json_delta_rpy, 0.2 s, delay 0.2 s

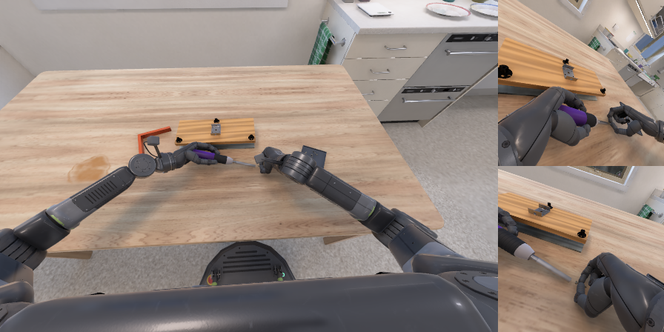R 445 -72 -1, 5 37 -93, 100 -8 2, 0, tips 18 39 106, 19 52 108, 7 44 66, -10 42 59, -21 41 54. L 458 95 54, -17 -93 -34, -98 11 19, 23, tips 15 -28 124, 23 -66 125, 6 -66 124, -10 -43 56, -22 -42 51. Base. Head -3 53. Camera 111 -4 550, 53 -4 -85, -6 -100 1

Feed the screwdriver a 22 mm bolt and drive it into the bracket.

{"right": {"position": {"x": -0.2, "y": 0.0, "z": -1.6}}, "left": {"grip": 0.09}}
